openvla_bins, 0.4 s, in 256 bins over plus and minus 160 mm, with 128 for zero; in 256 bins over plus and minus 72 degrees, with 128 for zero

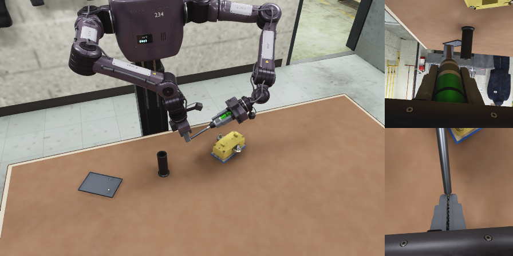R -22 43 1293, 24 69 69, 31 62 -72, 1. L 101 -26 1286, -85 51 8, 30 62 -72, 29. Base. Camera 1736, -1 -76 -65

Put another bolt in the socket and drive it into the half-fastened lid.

128 128 128 128 128 128 19 133 126 127 128 128 128 0 128 128 128
